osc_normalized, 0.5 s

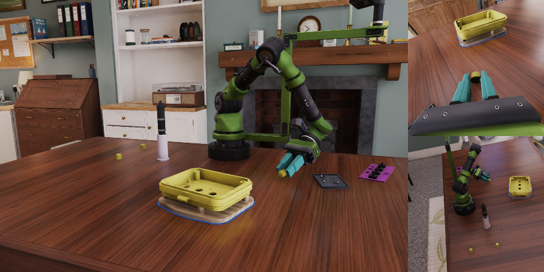R 236 258 35, 78 -41 -48, -47 -88 -1, 25. Camera 1210 401 343, -90 -38 -20, -38 92 -2

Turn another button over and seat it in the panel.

[0.238, -0.150, 0.333, 0.429, 0.101, -0.140, 0.58]
